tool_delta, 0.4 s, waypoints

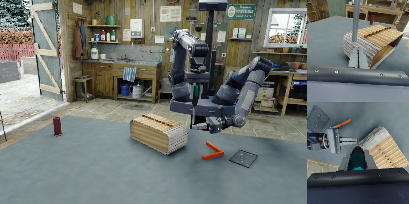R 215 260 1027, 1 100 -1, -99 1 -15, 31. L 228 430 1040, -98 19 -2, -2 0 100, 2. Base. Camera 567, 1 28 96, 100 -3 0

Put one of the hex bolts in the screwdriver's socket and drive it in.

R500500499500500500469 L502498500500500503499
